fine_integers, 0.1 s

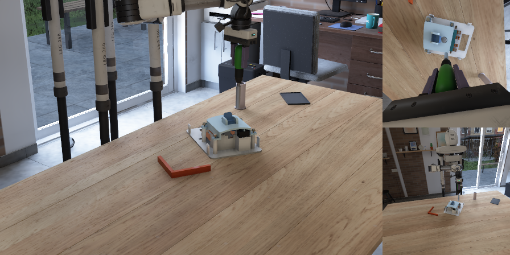R 673 -37 280, -1 0 -100, -99 16 1, 35. Base. Camera 1661 -1575 779, -57 73 -37, 79 61 0
67318,-3673,28045,20355,-23909,-94,3452,0,0,0

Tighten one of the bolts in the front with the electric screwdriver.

67453,-3816,26931,20287,-23988,-61,2452,-1,22,1
